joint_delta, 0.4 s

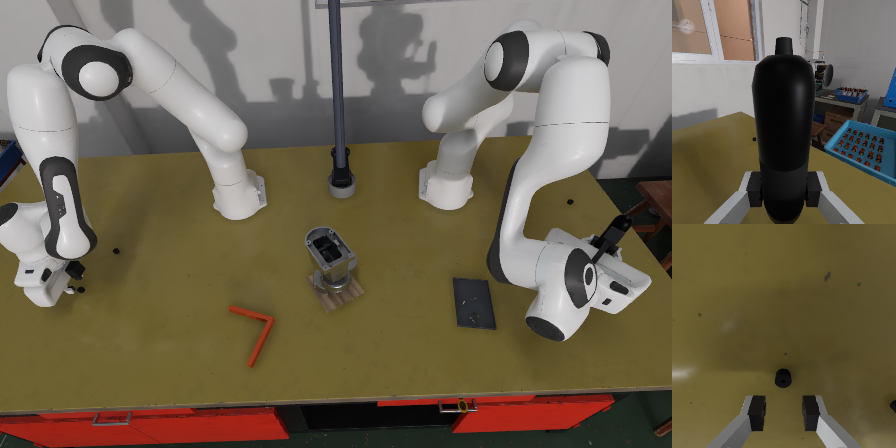R joints -48 28 -3 130 4 22 37, 387 -775 44, 0 -1 -100, -100 3 0, 30. L joints -11 31 9 112 -59 115 -29, 482 571 232, -67 74 -1, 74 67 0, 32. Camera 969 -6 884, -67 -2 -74, 2 100 -4

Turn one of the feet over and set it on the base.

R499527502492504482497500 L502532496491504488521468
